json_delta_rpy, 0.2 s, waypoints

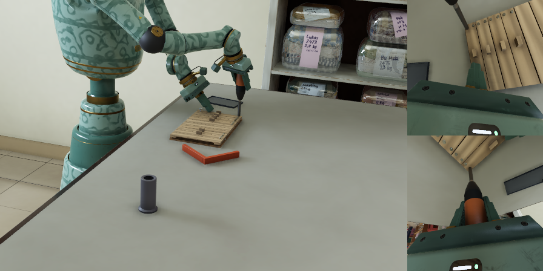R 552 41 139, 24 40 -88, -87 50 -1, 37. L 432 30 34, 65 5 -76, -37 -85 -37, 0. Base. Camera 902 -1881 643, -23 91 -34, 96 27 6

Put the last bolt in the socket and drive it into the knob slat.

{"right": {"position": {"x": 0.4, "y": 0.1, "z": 1.9}, "rotation": {"roll": -0.1, "pitch": 0.5, "yaw": -0.1}, "grip": 0.00}, "left": {"position": {"x": 1.5, "y": 0.2, "z": -4.1}, "rotation": {"roll": -0.1, "pitch": 0.3, "yaw": -0.1}, "grip": 0.01}}
